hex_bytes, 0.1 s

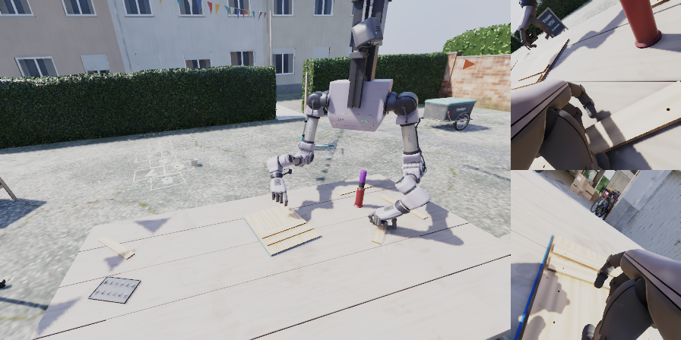R 112 666 1030, 4 98 -17, 5 -17 -98, 32, tips 15 14 110, 24 78 111, 5 44 74, -11 40 66, -27 37 59. L 568 730 898, 0 100 0, 90 0 -43, 30, tips 15 -15 109, 24 -77 109, 5 -44 74, -11 -40 66, -27 -38 60. Base. Camera 734, -2 41 91, 100 5 0

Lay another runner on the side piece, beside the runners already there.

800800800800800800AA080080080080080080080080080080080080080080080080180080D800800800AF6800800800800800800800800800800800800800800800800800800
